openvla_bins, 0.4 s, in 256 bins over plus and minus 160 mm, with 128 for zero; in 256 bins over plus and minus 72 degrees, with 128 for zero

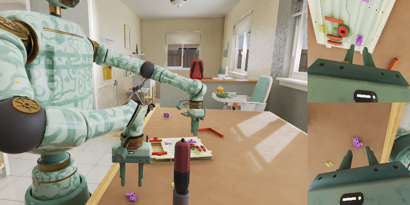R -67 242 617, -2 98 20, -100 -2 -1, 41. L 196 142 970, 0 98 20, -11 -20 97, 26. Base. Camera 410, 0 -98 -20

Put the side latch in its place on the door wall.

128 135 129 128 127 128 94 128 128 128 128 128 128 60 128 128 128
